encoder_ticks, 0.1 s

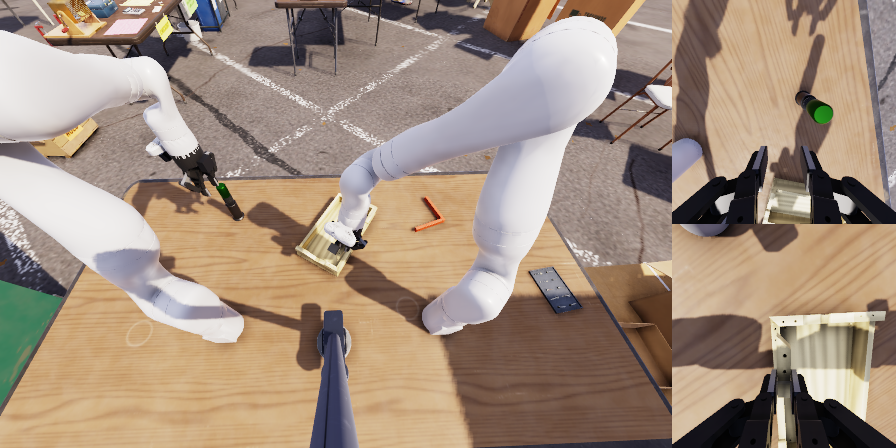R joints 42 20 -10 122 -1 35 -86, 270 -43 890, -1 9 -100, 57 82 7, 13. L joints 18 11 30 105 -6 66 -58, 420 370 1021, 0 -1 -100, 95 -31 1, 36. Camera -90 -2 1573, 54 -2 -84, -3 -100 0
2526,2273,1931,3436,2042,2441,1068,13,2254,2169,2388,3242,1977,2797,1390,36

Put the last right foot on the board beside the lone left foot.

2589,2311,1952,3430,2090,2450,1014,0,2253,2173,2389,3240,1982,2800,1390,36
